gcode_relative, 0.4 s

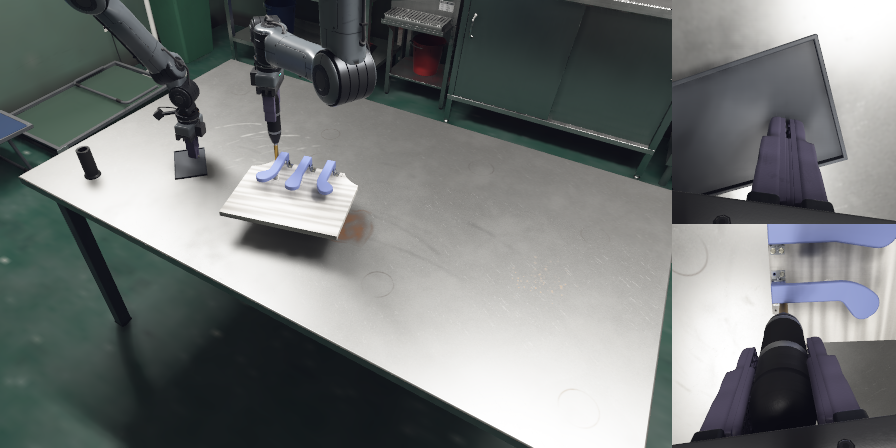R 220 -1 250, -1 1 -100, -97 -25 0, 36. L 251 318 16, -1 7 -100, 99 16 0, 2. Base. Camera -762 -586 900, 68 28 -68, 39 -92 1

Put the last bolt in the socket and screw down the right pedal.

T1 G91 G1 X0.6 Y-0.3 Z5.0 A0.0 B0.0 C0.0 S0.0
T2 G91 G1 X0.0 Y0.0 Z0.0 A0.0 B0.0 C0.0 S0.2
